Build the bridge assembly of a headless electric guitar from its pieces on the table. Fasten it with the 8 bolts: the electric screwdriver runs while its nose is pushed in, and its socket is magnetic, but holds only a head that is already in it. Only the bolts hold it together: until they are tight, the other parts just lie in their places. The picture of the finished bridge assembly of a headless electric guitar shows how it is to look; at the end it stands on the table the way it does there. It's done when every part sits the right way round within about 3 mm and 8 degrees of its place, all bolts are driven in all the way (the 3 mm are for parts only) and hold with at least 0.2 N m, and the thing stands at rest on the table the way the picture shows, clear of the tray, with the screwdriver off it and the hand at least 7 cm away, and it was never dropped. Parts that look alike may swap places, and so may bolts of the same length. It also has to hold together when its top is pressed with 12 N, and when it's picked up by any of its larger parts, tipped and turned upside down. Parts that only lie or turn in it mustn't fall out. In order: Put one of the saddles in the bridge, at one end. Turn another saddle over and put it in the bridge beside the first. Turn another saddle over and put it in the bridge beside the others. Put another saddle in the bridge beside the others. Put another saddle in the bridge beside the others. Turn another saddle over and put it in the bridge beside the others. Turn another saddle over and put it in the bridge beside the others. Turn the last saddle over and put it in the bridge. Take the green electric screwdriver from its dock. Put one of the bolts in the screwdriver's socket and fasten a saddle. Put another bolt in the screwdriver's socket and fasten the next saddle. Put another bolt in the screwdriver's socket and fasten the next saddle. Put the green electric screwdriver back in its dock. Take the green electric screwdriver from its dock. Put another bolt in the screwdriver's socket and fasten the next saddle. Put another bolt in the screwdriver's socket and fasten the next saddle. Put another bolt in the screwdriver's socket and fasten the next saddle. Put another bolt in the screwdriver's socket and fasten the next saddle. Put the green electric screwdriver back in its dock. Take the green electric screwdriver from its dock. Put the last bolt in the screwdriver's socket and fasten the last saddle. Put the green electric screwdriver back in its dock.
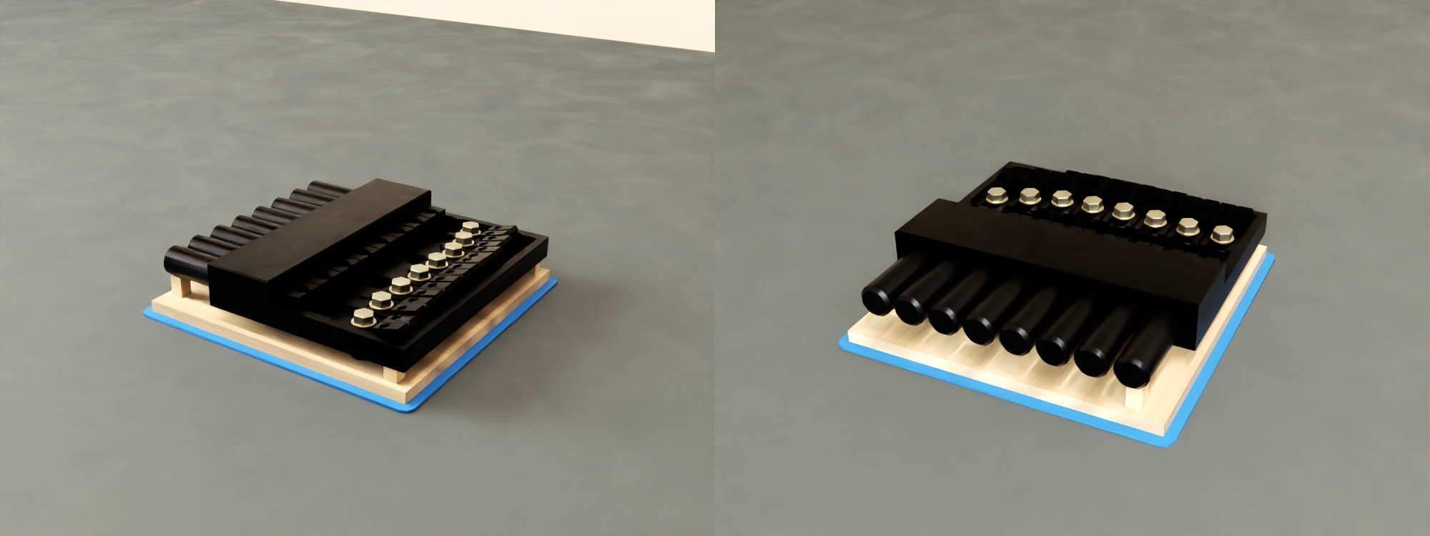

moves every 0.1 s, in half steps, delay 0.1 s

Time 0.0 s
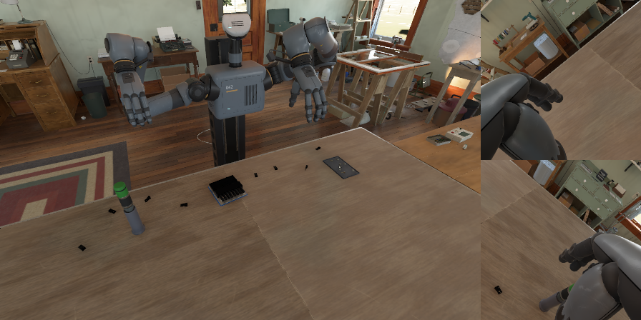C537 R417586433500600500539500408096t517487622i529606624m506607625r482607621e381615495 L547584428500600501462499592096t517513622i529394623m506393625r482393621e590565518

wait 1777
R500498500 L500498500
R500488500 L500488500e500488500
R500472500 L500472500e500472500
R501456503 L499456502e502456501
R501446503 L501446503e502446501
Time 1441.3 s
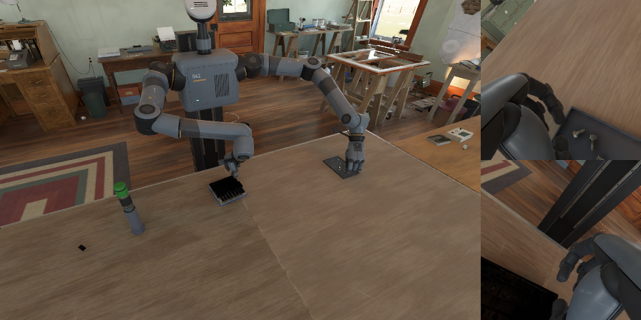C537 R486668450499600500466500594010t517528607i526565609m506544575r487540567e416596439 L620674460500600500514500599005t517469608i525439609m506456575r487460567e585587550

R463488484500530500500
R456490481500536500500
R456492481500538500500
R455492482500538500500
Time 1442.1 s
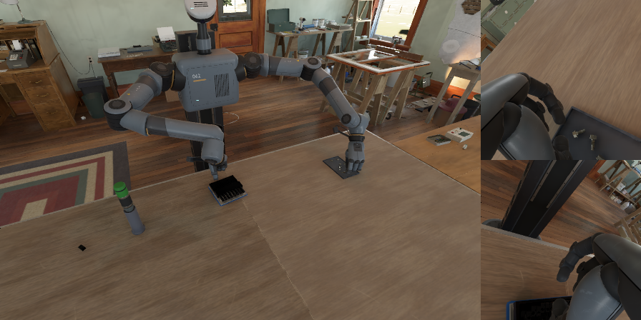C537 R470664444499600500514500599010t517528607i526565609m506544575r487540567e390591441 L620674460499600500514500599005t517469608i525439609m506456575r487460567e585587550

R453494482500536500500
R455496482500538500500
R454498484500538500500
R452498485500538500500
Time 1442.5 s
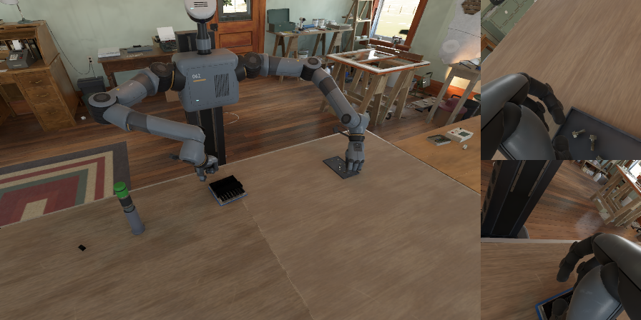C537 R460663440499600500541501591010t517528607i526565609m506544575r487540567e377587446 L619674460499600500514500599005t517469608i525439609m506456575r487460567e585587550

R451498487503538499500
R454498486501536498500e455470533
R454500484500536500500
R455500482500538500500
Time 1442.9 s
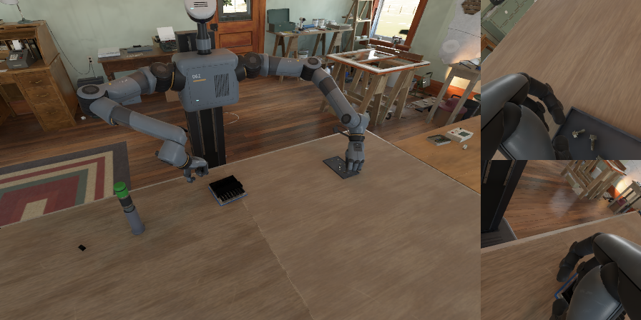C537 R450662437500600500565500576010t517528607i526565609m506544575r487540567e365582453 L619674460499600500514500599005t517469608i525439609m506456575r487460567e585587550

R453500483500538500500
R453500483500536500500
R454498484500536500500
R454498484500538500500
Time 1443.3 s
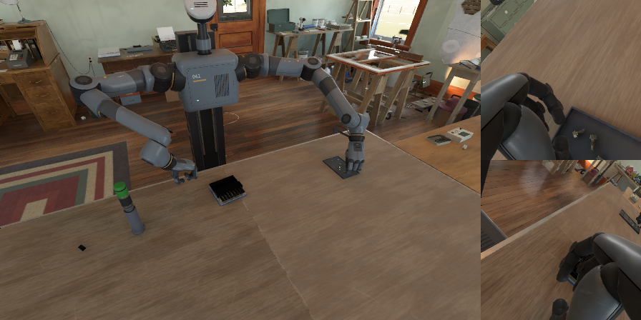C537 R440662433500600500583500555010t517528607i526565609m506544575r487540567e357576461 L620674460499600500514500599005t517469608i525439609m506456575r487460567e585587550

R455498482500538500500
R455498482500538500500
R453500482500538500500
R453500483500536500500
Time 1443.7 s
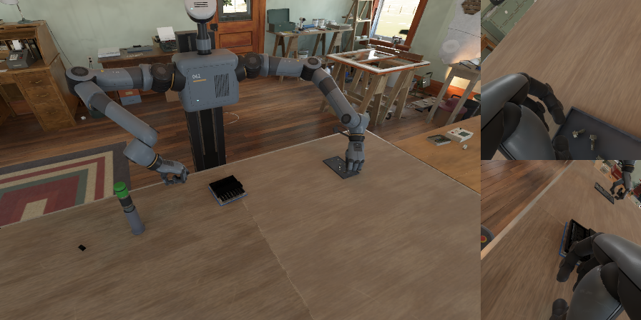C537 R431662430500600500596500529010t517528607i526565609m506544575r487540567e352570469 L620674460499600500514500599005t517469608i525439609m506456575r487460567e585587550

R454500484500536500500
R455500482500538500500
R455500482500538500500
R455500482500538500500
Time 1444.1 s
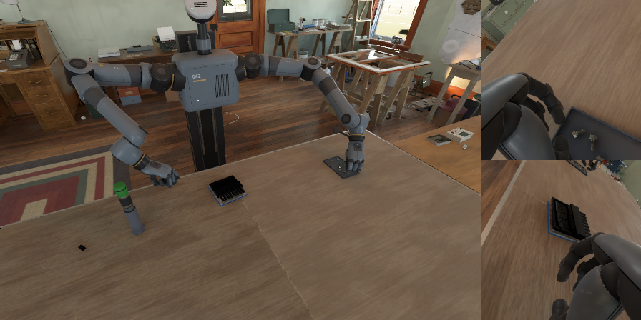C537 R422662426500600500600500502010t517528607i526565609m506544575r487540567e348565476 L619674460499600500514500599005t517469608i525439609m506456575r487460567e585587550

R455500482500538500500
R455500482500536500500
R455502482499536502500
R456502481499538502500
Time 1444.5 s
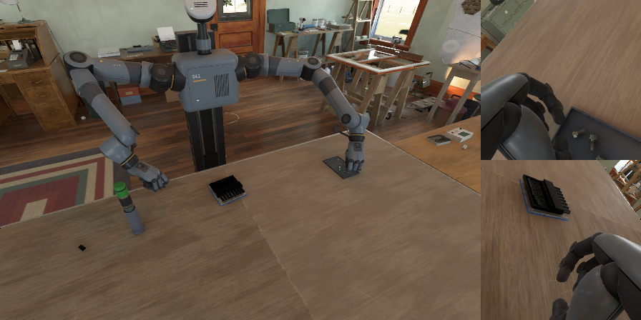C537 R412662422500600501597500474010t517528607i526565609m506544575r487540567e347561482 L619674460500600500514500599005t517469608i525439609m506456575r487460567e585587550

R456500481500538500500
R457498479500538500500
R457498479500538500500
R457500479497538501500
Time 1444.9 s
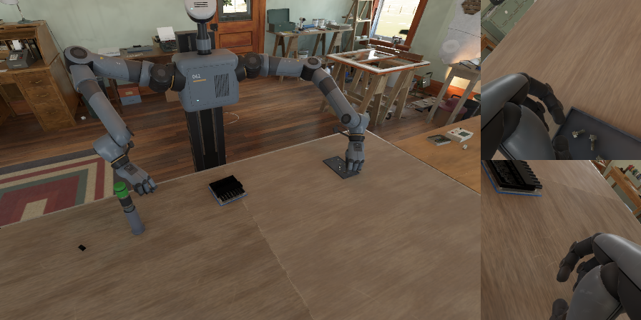C537 R403662417500600501585501448010t517528607i526565609m506544575r487540567e346558486 L620674460500600500514500599005t517469608i525439609m506456575r487460567e585587550

R456500476497538501500
R460500476500536500500
R462500477500534500500
R464500478500532500500
